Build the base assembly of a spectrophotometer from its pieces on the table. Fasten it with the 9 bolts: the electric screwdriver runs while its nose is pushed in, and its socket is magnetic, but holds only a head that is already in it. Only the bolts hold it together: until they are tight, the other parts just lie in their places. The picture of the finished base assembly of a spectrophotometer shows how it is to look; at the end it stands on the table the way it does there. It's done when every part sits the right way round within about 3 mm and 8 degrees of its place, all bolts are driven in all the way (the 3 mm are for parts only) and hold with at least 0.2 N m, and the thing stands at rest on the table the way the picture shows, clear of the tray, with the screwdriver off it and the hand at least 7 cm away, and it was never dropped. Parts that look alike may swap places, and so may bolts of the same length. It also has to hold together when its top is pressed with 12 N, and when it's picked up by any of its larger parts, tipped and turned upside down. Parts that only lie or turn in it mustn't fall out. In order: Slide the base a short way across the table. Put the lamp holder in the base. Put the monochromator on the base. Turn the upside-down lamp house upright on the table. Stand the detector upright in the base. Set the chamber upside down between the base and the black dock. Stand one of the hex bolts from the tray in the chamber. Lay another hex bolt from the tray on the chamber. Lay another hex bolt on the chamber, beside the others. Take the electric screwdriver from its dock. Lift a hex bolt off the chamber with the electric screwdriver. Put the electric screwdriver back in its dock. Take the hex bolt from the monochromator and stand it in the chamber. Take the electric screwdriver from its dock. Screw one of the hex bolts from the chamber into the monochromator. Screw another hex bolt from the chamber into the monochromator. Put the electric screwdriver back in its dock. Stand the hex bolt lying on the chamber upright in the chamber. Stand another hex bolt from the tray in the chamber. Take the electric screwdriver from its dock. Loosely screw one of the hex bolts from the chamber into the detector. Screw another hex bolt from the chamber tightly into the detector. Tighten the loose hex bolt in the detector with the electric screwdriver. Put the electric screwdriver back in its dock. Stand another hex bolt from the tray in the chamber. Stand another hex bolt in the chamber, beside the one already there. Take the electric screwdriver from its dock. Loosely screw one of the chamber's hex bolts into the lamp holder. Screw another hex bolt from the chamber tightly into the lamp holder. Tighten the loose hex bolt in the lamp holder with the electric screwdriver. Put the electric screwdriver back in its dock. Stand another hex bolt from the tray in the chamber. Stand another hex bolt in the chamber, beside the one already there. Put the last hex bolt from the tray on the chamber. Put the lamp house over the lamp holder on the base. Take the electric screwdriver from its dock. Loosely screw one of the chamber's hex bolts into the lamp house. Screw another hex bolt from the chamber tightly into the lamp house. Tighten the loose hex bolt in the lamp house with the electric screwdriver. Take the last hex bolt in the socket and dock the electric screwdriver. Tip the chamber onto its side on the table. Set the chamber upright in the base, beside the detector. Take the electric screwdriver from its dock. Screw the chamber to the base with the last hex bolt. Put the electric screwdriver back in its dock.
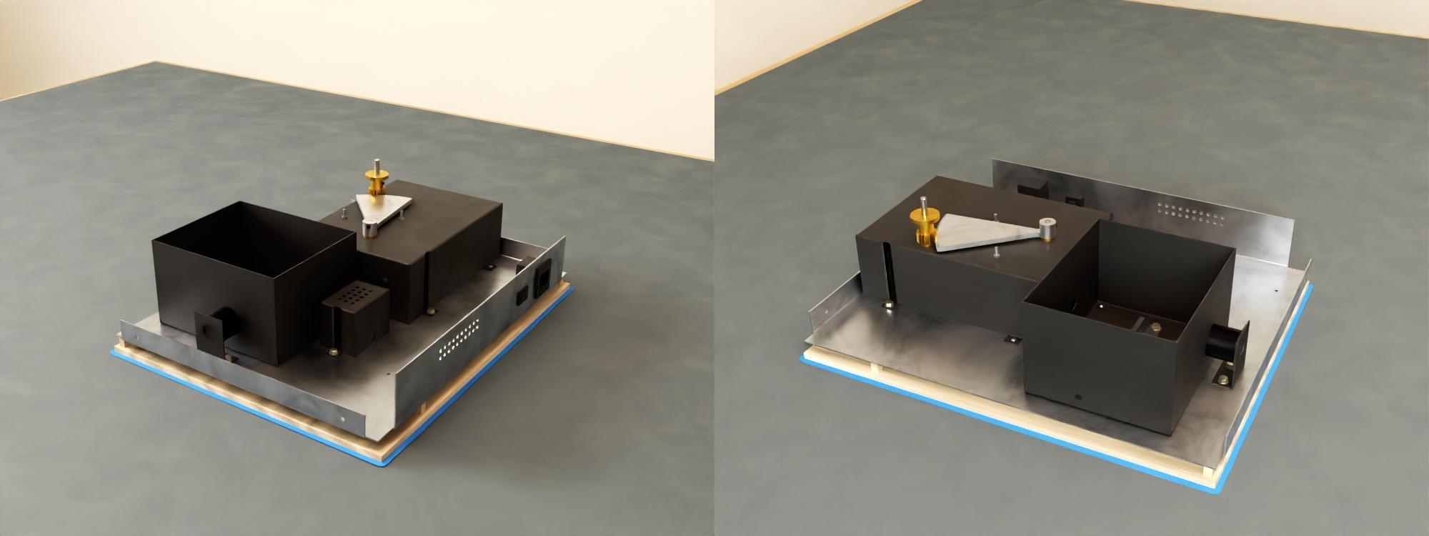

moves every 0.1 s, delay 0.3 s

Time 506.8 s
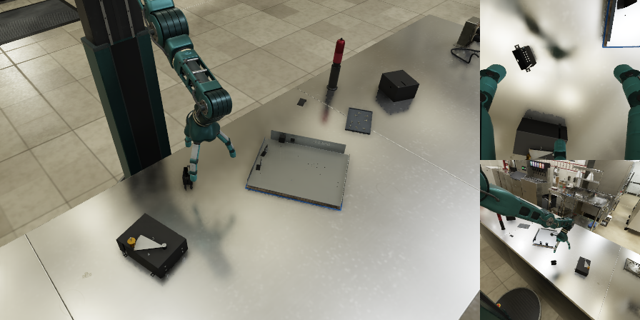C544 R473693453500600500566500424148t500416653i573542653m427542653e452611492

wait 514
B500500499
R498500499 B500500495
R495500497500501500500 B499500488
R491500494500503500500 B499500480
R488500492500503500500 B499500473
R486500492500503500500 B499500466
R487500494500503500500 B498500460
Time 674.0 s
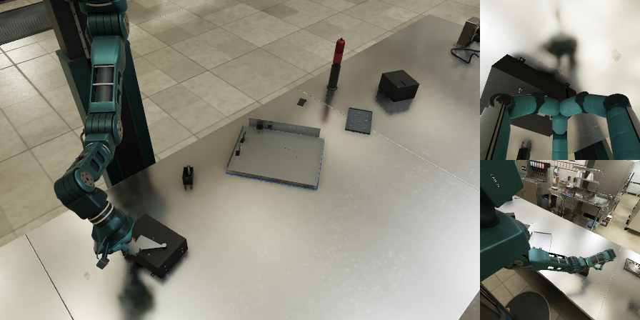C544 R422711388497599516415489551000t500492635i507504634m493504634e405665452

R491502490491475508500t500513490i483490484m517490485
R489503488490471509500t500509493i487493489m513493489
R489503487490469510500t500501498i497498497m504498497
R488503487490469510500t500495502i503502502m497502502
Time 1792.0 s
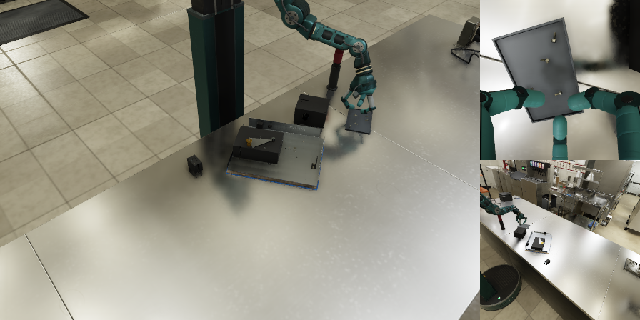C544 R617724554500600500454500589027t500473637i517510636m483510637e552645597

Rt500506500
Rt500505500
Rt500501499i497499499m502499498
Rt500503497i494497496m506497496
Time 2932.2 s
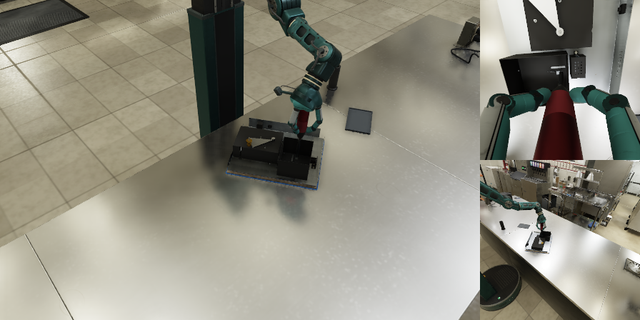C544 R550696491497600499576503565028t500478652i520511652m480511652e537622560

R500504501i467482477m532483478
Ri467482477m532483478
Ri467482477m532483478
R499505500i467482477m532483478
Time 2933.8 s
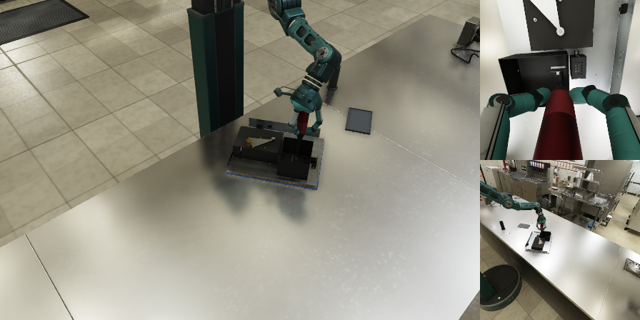C544 R550696490498600499575503566028t500478652i520511652m480511652e537622560

R500501501i467482477m532483478
R500498501i467482477m532483478
Ri467482477m532483478
R500500500i467482477m533483478
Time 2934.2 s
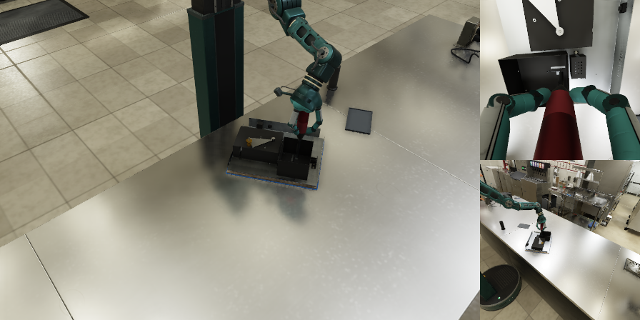C544 R550696490497600499576503565028t500478652i520511652m480511652e537622560

Ri467482477m532483478
Ri467482477m532483478
Ri467482477m533483478
Ri467482477m533483478
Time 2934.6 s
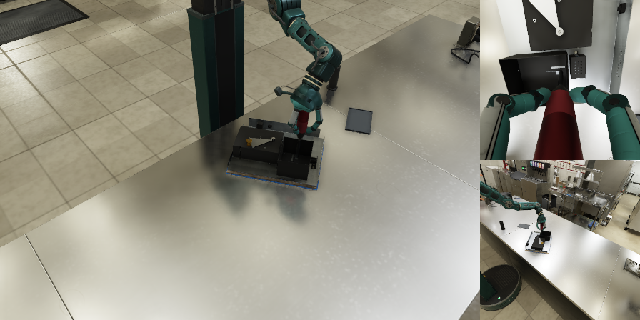C544 R550696491497600499576502565028t500478652i520511652m480511652e537622560

Ri467482477m533483478
Ri467482477m533483478
Ri467482477m533483478
Ri467482477m533483478
Ri467482477m533483478
Ri467482477m533483478
Ri467482477m533483478
Ri467482477m533483478
Ri467482477m533483478
Ri467482477m533483478
Ri467482477m533483478
Ri467482477m533483478
Ri467482477m533483478
Ri467482477m533483478
Ri467482477m533483478
Ri467482477m533483478
Ri467482477m533483478
Ri467482477m533483478
Ri467482477m533483478
Ri467482477m533483478
Ri467482477m533483478
Ri467482477m533483478
Ri467482477m533483478
Ri467482477m533483478
Ri467482477m533483478
Ri467482477m533483478
Ri467482477m533483478
Ri467482477m533483478
Ri467482477m533483478
Ri467482477m533483478
Ri467482477m533483478
Ri467482477m533483478
Ri467482477m533483478
R500499500i467482477m533483478
R500496500i467482477m533483478
R500491500i467482477m533483478
R501483500i467482476m533483477
R501476500i467482476m533483477
R501469501i467482476m533483477
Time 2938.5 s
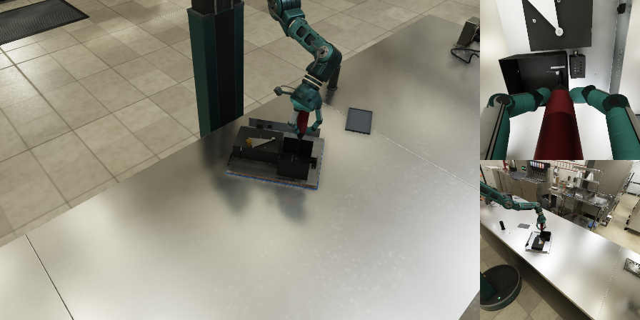C544 R550695491497600499576502565028t500478652i520511652m480511652e536623561

R501463500i467482477m533483478
R502462500i467482477m533483478
R502464499i467482477m533483478
R502472500i467482477m533483477
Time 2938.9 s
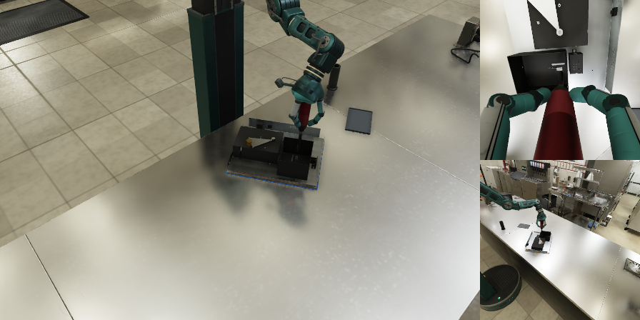C544 R550684491497600499576503565028t500478652i520511652m480511652e536625562

R501480500i467482477m533483477
R500489500i467482476m533483477
Ri467482477m533483478
Ri467482477m533483478
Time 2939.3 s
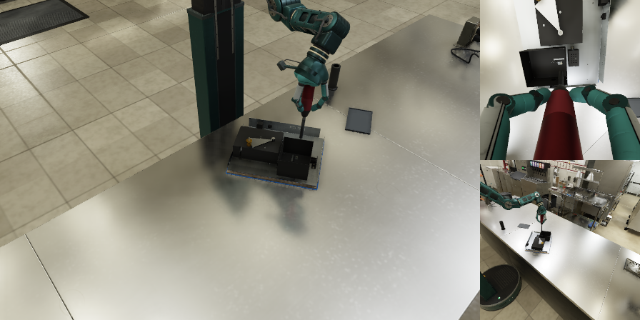C544 R551671490497600499576503565028t500478652i520511652m480511652e537623561

Ri467482477m533483477
Ri467482477m533483477
Ri467482477m533483477
Ri467482477m533483477
Ri467482477m533483477
Ri467482477m533483477
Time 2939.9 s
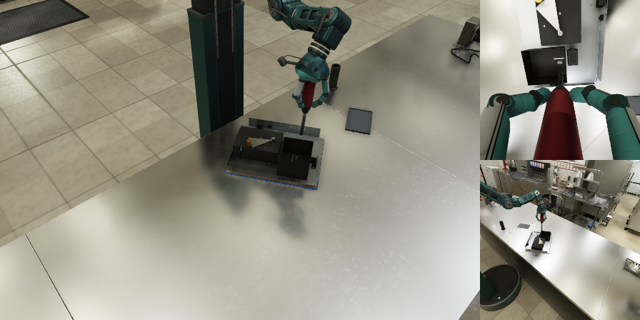C544 R551670490497600499576502565028t500478652i520511652m480511652e537623561

Ri468482477m533483477
Ri468482477m533483477
Rm533483477
Ri467482477m533483477
Ri467482477m533483477
Rm533483477
Ri468482477m533483477
Ri468482477m533483477
Rm533483477
Rm533483477
Rm533483477
Rm533483477
Rm533483477
Rm533483477
Rm533483477
Rm533483477
Rm533483477
Rm533483477
Rm533483477
Rm533483477
Rm533483477
Rm533483477
Rm533483477
Rm533483477
Rm533483477
Rm533483477
Rm533483477
Rm533483477
Rm533483477
Rm533483477
Rm533483477
Rm533483477
Rm533483477
Rm533483477
Rm533483477
Rm533483477
Rm533483477
Rm533483477
Rm533483477
Rm533483477
Rm533483477
Rm533483477
Rm533483477
Rm533483477
Rm533483477
Rm533483477
Rm533483477
Rm533483477
Rm533483477
Rm533483477
Rm533483477
Rm533483477
Rm533483477
Rm533483477
Rm533483477
Rm533483477
Rm533483477
Rm533483477
Rm533483477
Rm533483477
Rm533483477
Rm533483477
Rm533483477
Rm533483477
Rm533483477
Rm533483477
Rm533483477
Rm533483477
Rm533483477
Rm533483477
Rm533483477
Rm533483477
Rm533483477
Rm533483477
Rm533483477
Rm533483477
Rm533483477
Rm533483477
Rm533483477
Rm533483477
Rm533483477
Rm533483477
Rm533483477
Rm533483477
Rm533483477
Rm533483477
Rm533483477
Rm533483477
Rm533483477
Rm533483477
Rm533483477
Rm533483477
Rm533483477
Rm533483477
Rm533483477
Rm533483477
Rm533483477
Rm533483477
Rm533483477
Rm533483477
Rm533483477
Rm533483477
Rm533483477
Rm533483477
Rm533483477
Rm533483477
Rm533483477
Rm533483477
Rm533483477
Rm533483477
Rm533483477
Rm533483477
Rm533483477
Rm533483477
Rm533483477
Rm533483477
Rm533483477
R502498505500497500500m533483477
R505498513500494500500m533483477
R509498523500489500500m533483477
R513498531500486500500m533483477
R515498535501483500500m533483477
R515498537501482500500m533483477
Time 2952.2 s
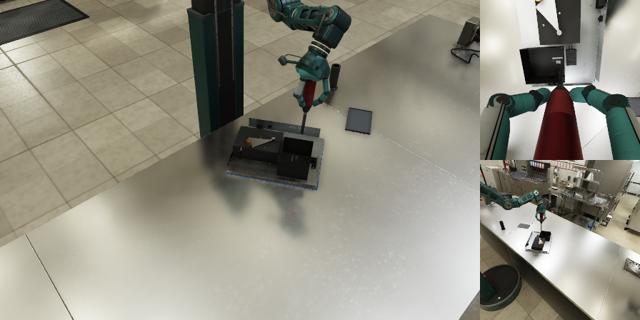C544 R553669494497600499572503570028t500478652i520511652m480511652e537627565

R515498538500482500500m533483477
R516498538501482500500m533483477
R516498537501481500500m533483477
R515497538501481499500m533483477
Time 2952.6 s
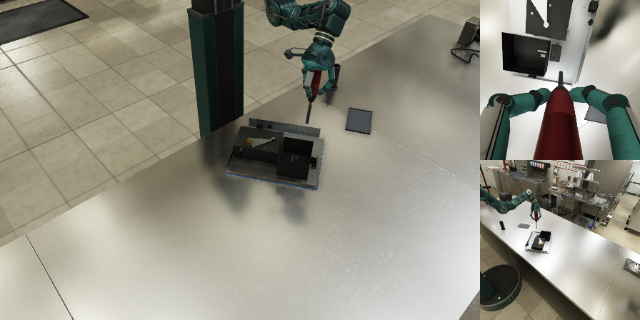C544 R560669509498600499552502586028t500478652i520511652m480511652e536636578

R515497539501482499500m533483477
R516498539500482500500m533483477
R515499539500482500500m533483477
R515499538501482500500m533483477
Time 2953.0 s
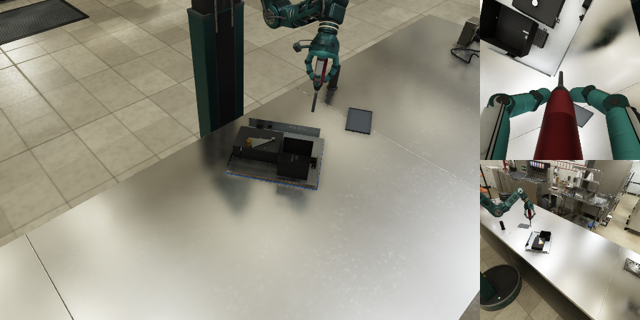C544 R567668525498600499526502597028t500478652i520511652m480511652e534642589

R515498538501481500500m533483477
R515497538501481500500m533483477
R515498538501482500500m533483477
R516498539501482499500m533483477
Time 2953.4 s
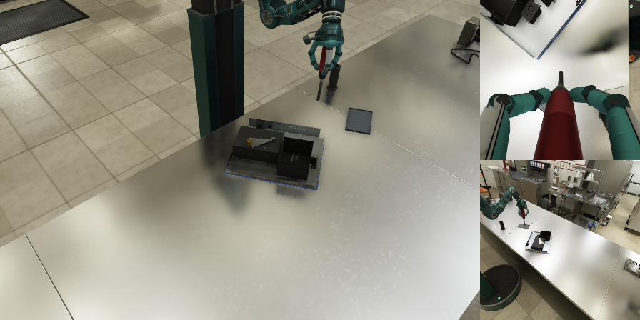C544 R574668541499600498499502600028t500478652i520511652m480511652e532646598

R517498539501482499500m533483477
R516498538501482500500m533483477
R515497537501481500500m533483477
R515498538501481500500m533483477
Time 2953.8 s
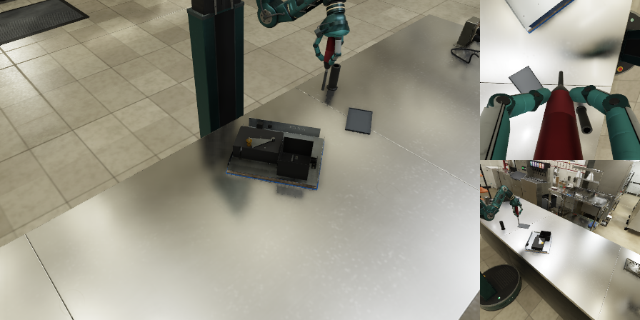C544 R581667558500600498471502596028t500478652i520511652m480511652e530648605

R516498538501482500500m533483477
R516497538501482499500m533483477
R516497537501482499500m533483477
R515498538501482500500m533483477
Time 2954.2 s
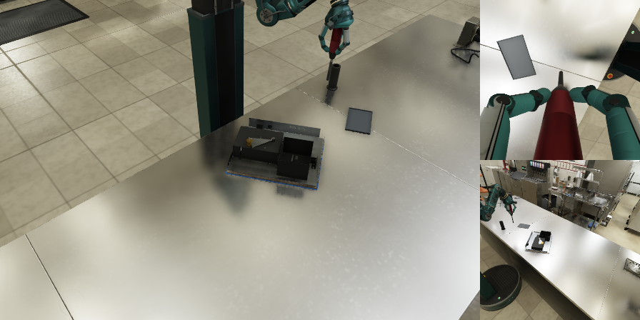C544 R589667574499600499446501584028t500478652i520511652m480511652e530648610

R515498538500482500500m533483477
R516498538500481499500m533483477
R515498536501482499500m533483477
R513497532501485500500m533483477
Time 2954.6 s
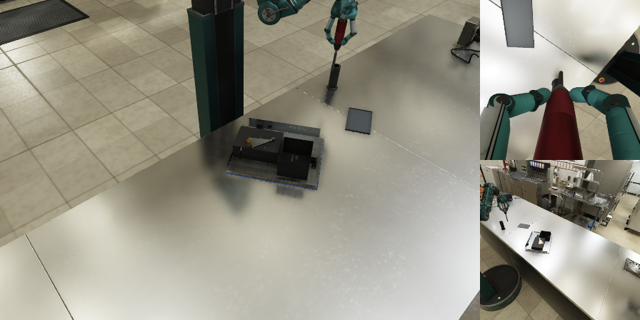C544 R596666590500600499425501566028t500478652i520511652m480511652e531648614

R509501523501489500500m533483477
R506508514501493500500m533483477
R502508506m533483477
R500504501m533483477
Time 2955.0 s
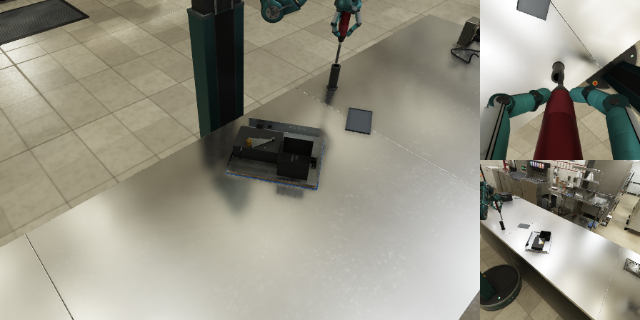C544 R603666605500600499411501546028t500478652i520511652m480511652e534648617

Rm533483477
Rm533483477
Rm533483477
Rm533483477
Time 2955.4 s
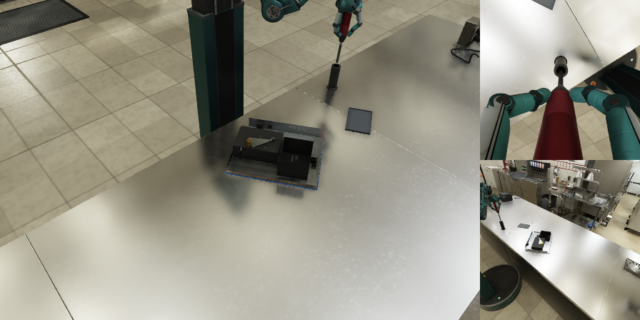C544 R604669607500600500409500542028t500478652i520511652m480511652e533648617

Rm533483477
R499498500m533483477
Rm533483477
Rm533483477
Rm533483477
Rm533483477
Rm533483477
Rm533483477
Rm533483476
Rm533483476
Rm533483477
Rm533483477
Rm533483477
Rm533483477
Rm533483477
Rm533483477
Rm533483477
Rm533483477
Rm533483477
Rm533483477
Rm533483477
Rm533483477
Rm533483477
Rm533483477
Rm533483477
Rm533483477
Rm533483477
Rm533483477
Rm533483477
Rm533483477
Rm533483477
R500501500m533483477
R500509500m533483477
R500519500m533483477
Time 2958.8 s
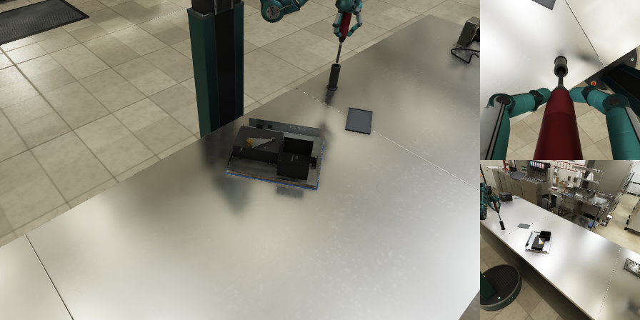C544 R604669607500600500410501543028t500478652i520511652m480511652e533648617

R500531501m533483477
R500540501m533483477
R499543500m533483477
R499540500m533483477
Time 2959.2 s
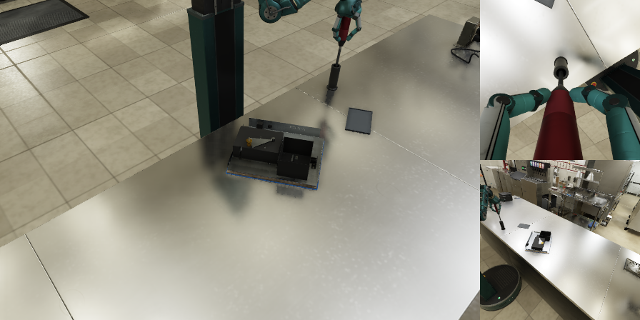C544 R604677607500600500410500543028t500478652i520511652m480511652e529649617

R500529500501500499500m533483477
R500519500m533483477
R500513499m533483477
R500510499m533483477
